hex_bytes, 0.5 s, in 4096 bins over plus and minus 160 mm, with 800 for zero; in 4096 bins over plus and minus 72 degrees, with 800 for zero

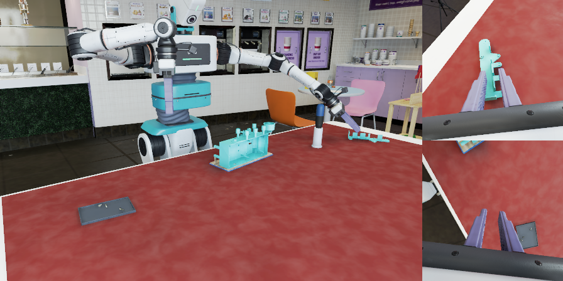R -142 205 1015, 0 100 -1, 8 -1 -100, 25. L 736 405 1485, 67 70 -23, -37 5 -93, 26. Base. Camera 462, 0 30 95, 100 1 0

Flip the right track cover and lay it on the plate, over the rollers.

800800800800800800CDC7FE8028318038057FDDCC800800800
